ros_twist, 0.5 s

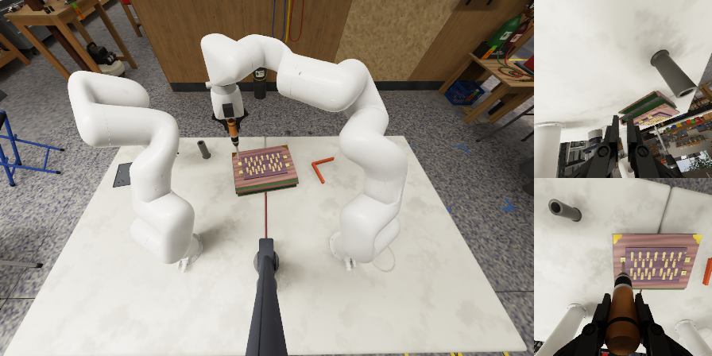R 444 127 321, -1 0 -100, 18 -98 -1, 31. L 459 435 154, -12 -61 -79, 83 -50 26, 10. Camera -91 -1 794, 53 -1 -85, -1 -100 0

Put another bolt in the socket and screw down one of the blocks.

right_twist: {linear: {x: 0.000, y: 0.000, z: 0.000}, angular: {x: 0.00, y: 0.00, z: 0.00}}
right_gripper: {position: 0.000}
left_twist: {linear: {x: 0.004, y: 0.152, z: -0.023}, angular: {x: 0.46, y: 0.58, z: 1.14}}
left_gripper: {position: 0.010}
